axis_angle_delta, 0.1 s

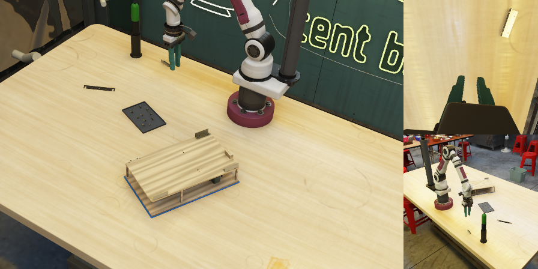R -5 -333 74, 1 8 -100, -99 12 0, 21. Camera 1498 624 1301, -66 -36 -66, -52 85 5

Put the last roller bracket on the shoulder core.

position: -3.7 -3.9 -1.1; rotation: -0.56 0.17 -0.81 4.7
